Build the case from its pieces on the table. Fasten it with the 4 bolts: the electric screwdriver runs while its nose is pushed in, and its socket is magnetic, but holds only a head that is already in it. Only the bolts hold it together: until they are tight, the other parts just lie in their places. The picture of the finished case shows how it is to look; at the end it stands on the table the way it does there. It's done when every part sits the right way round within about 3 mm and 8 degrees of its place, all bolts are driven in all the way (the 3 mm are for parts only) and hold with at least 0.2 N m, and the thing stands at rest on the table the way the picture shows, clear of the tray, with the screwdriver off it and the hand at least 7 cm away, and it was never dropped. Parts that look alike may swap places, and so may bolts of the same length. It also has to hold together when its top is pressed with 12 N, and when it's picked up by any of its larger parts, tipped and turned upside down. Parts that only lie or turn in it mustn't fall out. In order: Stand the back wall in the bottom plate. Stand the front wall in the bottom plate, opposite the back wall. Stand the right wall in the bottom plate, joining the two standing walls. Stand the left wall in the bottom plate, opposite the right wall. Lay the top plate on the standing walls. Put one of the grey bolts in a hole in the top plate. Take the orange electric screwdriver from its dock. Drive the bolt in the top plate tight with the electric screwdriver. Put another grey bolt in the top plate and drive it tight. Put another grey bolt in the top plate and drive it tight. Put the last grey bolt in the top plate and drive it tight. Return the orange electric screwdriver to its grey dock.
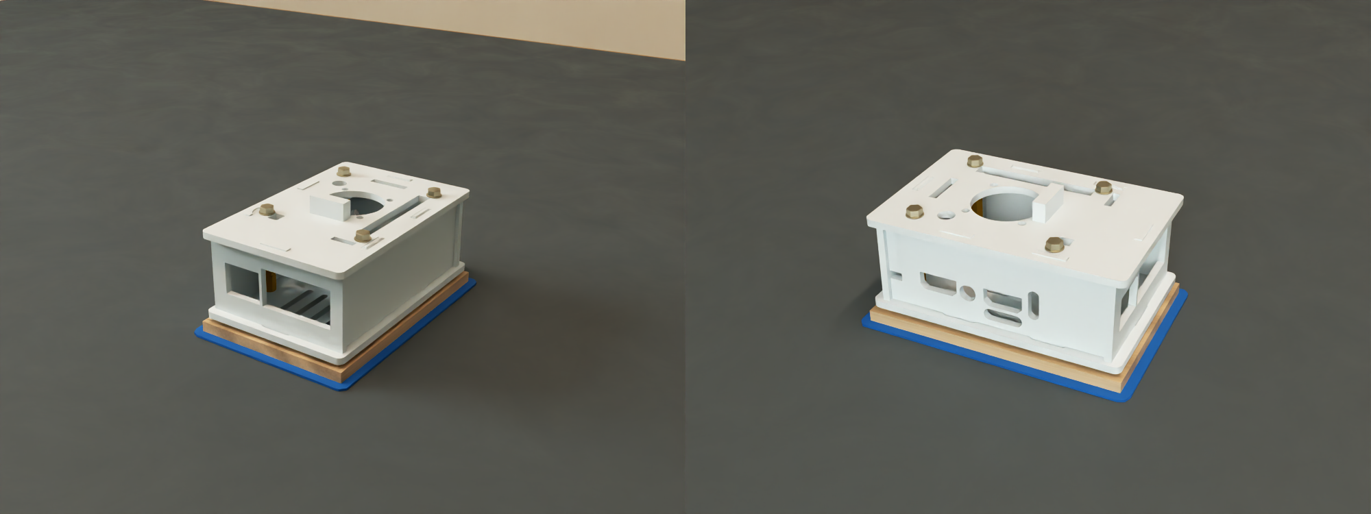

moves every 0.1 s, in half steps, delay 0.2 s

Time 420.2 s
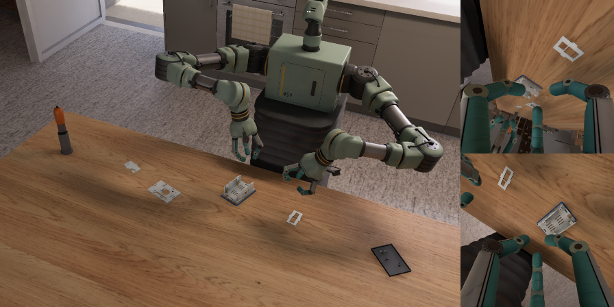C538 R525747570520598492410522538030t500477647i520511647m480512647e455686615 L566758547457588519542538417043t500530633i525485633m475485633e661714540

R452518526507500522500 L492522474465570456500t500503504i504498504m496498504
R470512516506500515500 L494518477474558462500t500501502i501500501m499499501
R483506511 L496512483482544471500t500501502i503498503m497498503
L498506489489530481500m498499502
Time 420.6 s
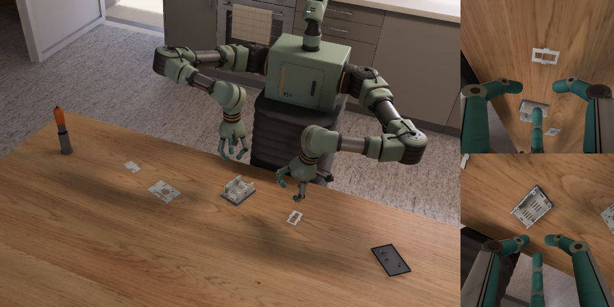C538 R512753576503600498408503538030t500477647i520511647m480512647e454683618 L565763541488599506505506400054t500535637i530483636m470483636e641700534

L499502496492518488500
R501498502 Li500500501
hold
Lt500501500
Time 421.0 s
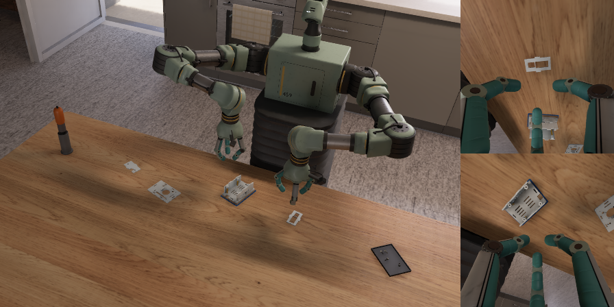C538 R510753577500600499408501539030t500477647i520511647m480512647e454683618 L565764539499600501490501401057t500536638i532481638m468481638e635697533

hold
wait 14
L503500501500496500500
L503504501500484500500
L504510499500468500500
